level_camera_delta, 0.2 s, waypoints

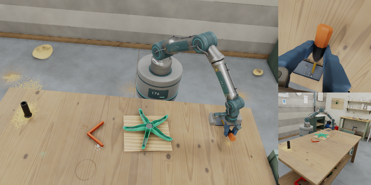R 603 1225 921, 11 99 -6, -99 10 -5, 31. Base. Camera 1283, 4 70 71, 100 -6 0

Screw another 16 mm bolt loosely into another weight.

R499499512500500500491 B500500500
